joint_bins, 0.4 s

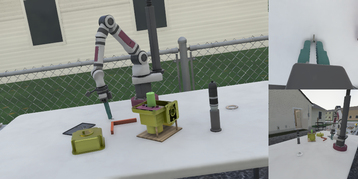R joints 49 35 127 4 26 -153, 205 -205 780, 0 11 -99, 100 -4 -1, 11. Camera 1689 -28 1258, -97 -2 -23, 2 99 -14

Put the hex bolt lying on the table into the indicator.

128 134 127 132 122 127 35
